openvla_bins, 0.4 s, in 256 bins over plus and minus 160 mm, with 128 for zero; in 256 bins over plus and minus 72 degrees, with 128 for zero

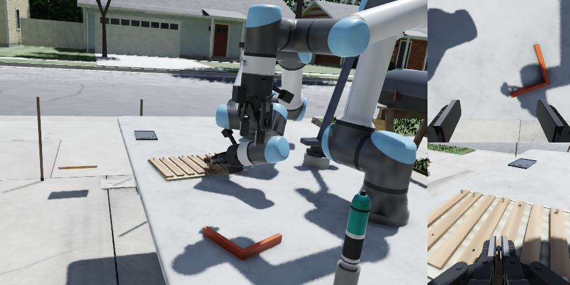R -9 59 1271, -72 14 68, 66 -15 73, 6. L 91 -16 888, -7 96 26, 31 27 -91, 85. Camera 443, 7 -96 -26

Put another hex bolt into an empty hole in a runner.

128 131 128 129 128 129 1 128 128 128 128 128 128 255
